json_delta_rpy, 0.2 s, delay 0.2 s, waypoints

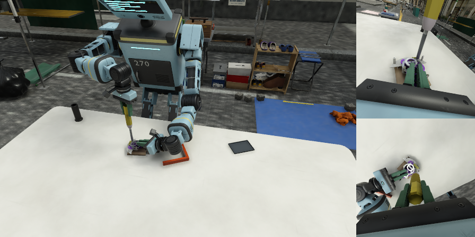R 516 20 215, 1 0 -100, -35 -94 -1, 28. L 537 74 49, -24 -91 -33, -97 26 -1, 8. Base. Camera 1319 462 818, -79 -19 -59, -23 97 -1

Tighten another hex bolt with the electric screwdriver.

{"right": {"position": {"x": 0.5, "y": -1.5, "z": 9.3}, "rotation": {"roll": 0.1, "pitch": 0.4, "yaw": -0.6}, "grip": 0.00}, "left": {"position": {"x": -0.4, "y": 1.0, "z": -6.9}, "rotation": {"roll": 1.0, "pitch": 0.2, "yaw": 0.0}, "grip": 0.08}, "base": {"forward": 0.2, "left": 0.4, "turn_left": 0.0}}
